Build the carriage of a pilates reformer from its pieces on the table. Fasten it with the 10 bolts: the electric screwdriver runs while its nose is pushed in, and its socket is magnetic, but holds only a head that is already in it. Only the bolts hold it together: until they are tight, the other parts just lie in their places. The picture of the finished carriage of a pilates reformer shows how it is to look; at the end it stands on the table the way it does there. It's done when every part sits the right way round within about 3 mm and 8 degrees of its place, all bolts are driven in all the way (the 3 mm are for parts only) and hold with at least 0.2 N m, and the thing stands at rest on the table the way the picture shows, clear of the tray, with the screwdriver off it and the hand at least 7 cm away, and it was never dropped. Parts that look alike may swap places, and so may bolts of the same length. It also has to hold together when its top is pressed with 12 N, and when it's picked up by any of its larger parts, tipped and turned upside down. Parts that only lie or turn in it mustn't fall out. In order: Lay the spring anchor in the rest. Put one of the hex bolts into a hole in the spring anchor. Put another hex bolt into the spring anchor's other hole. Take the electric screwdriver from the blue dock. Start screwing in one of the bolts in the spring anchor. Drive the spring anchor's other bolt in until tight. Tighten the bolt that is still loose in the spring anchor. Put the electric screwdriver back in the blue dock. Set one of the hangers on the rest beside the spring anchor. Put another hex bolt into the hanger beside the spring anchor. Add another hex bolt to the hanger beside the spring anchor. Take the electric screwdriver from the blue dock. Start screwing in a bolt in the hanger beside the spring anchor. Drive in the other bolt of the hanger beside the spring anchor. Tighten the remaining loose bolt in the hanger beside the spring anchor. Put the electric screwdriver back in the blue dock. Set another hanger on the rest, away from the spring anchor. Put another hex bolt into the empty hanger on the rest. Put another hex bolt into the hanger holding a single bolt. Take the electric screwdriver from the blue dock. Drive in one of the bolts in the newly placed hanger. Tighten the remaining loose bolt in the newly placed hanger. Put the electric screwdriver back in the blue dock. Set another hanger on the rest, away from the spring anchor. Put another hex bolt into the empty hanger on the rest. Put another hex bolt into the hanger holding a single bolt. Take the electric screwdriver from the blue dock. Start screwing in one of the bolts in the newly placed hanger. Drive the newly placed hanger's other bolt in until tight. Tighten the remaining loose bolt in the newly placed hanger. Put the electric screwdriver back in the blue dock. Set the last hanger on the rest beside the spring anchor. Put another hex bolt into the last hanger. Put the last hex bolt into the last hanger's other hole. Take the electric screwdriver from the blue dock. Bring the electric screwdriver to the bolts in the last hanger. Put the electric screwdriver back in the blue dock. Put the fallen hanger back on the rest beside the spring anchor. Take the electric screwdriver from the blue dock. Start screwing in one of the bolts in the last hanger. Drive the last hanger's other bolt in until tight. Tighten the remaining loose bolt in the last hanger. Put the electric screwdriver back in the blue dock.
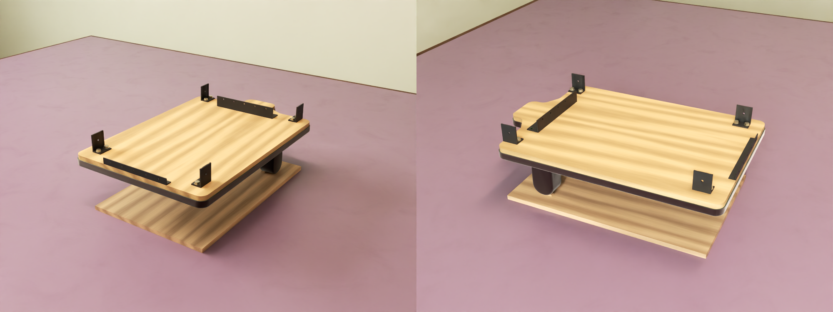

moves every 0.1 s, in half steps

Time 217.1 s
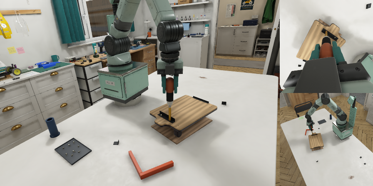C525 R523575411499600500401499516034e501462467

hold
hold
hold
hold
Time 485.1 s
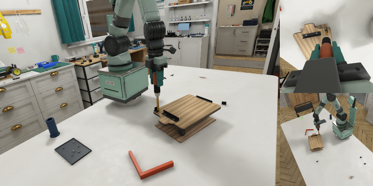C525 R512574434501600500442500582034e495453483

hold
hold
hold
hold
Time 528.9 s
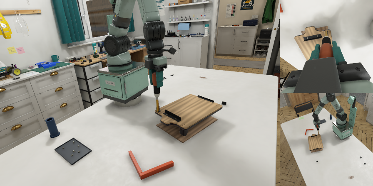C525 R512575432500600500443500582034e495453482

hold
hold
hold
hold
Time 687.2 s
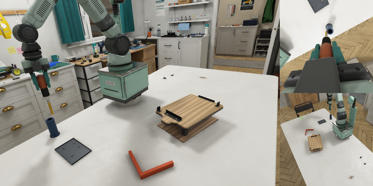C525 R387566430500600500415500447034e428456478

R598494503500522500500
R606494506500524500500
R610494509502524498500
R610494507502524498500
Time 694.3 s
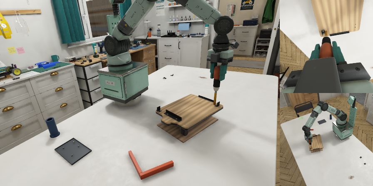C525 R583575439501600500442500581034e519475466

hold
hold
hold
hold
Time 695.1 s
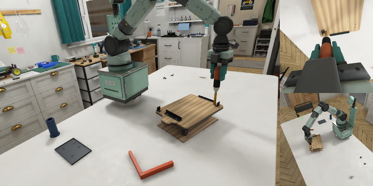C525 R584576439501600500442500581034e520474469

R498490500
R500486500
R500484500
R501484494
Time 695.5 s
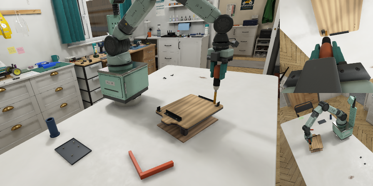C525 R583574439500600500442500581034e520473470

R503488486
R504494482
R503500486
R503502490
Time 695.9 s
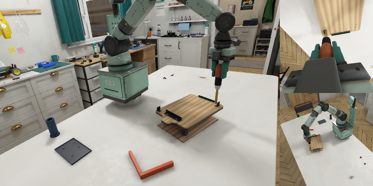C525 R584572437500600500442500581034e520474468

R503504494
R500504498
hold
R500502500
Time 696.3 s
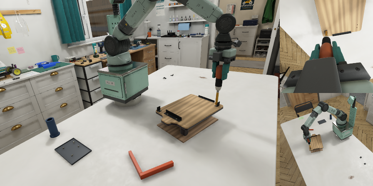C525 R584573436501600500442500581034e520475468

R500502500
hold
hold
hold
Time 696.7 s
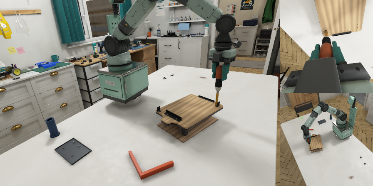C525 R584574436501600500442500581034e520475468

R498498500
hold
hold
R498498498
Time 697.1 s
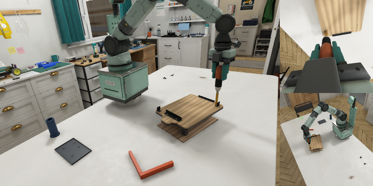C525 R584574436501600500442500581034e520475468

hold
hold
hold
hold
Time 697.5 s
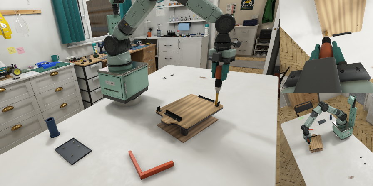C525 R584574436501600500442500581034e520475468

R500500502
hold
R500500500
hold
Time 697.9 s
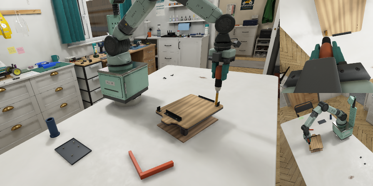C525 R584574436501600500442500581034e520475468

hold
hold
hold
hold
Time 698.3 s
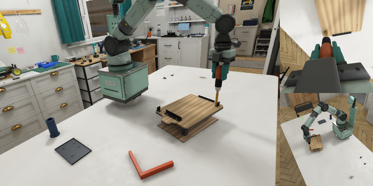C525 R584574436501600501442500581034e520475468

R500498498
R500498500
hold
hold
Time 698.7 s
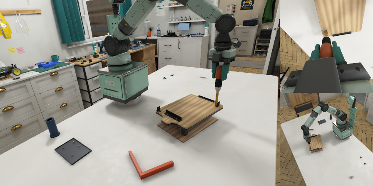C525 R584574436501600500442500581034e520475468

R498498502
R498498500
hold
R500500498
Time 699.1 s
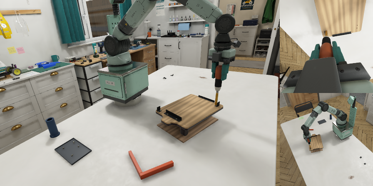C525 R583573436501600500442500581034e520475468

hold
R502500500
hold
hold
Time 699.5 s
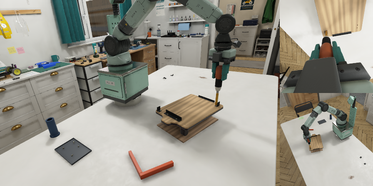C525 R584574436501600501442500581034e520475468

hold
hold
hold
hold
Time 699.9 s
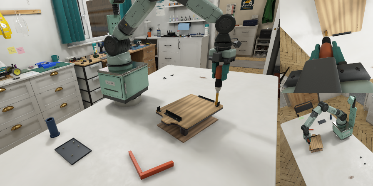C525 R584574436501600500442500581034e520475468

hold
R498500500
R498502500
R498506500
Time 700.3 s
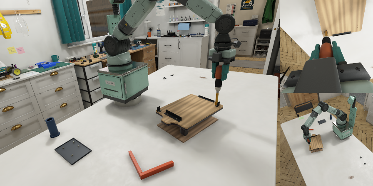C525 R584574436501600500442500581034e520475468

R500510500
R498510500
R498508500
R498504500
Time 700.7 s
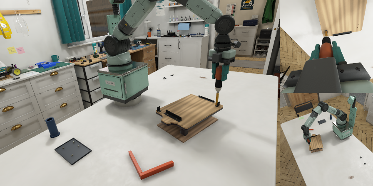C525 R584574436502600500442501581034e520475468

R498498500
R498496500
R498496500
hold
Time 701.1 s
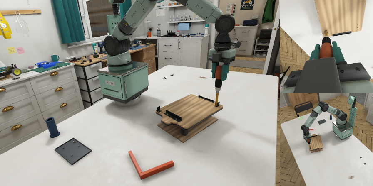C525 R584574436501600500442500581034e520475468

hold
hold
hold
hold
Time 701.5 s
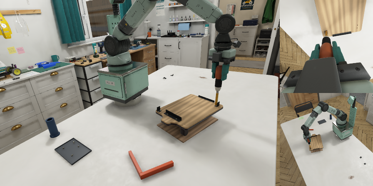C525 R584574436501600500442500581034e520475468

hold
hold
hold
hold
hold
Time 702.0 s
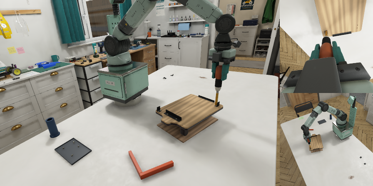C525 R584574436501600500442500581034e520475468

R502498500
R502498502
R500498502
R496498500
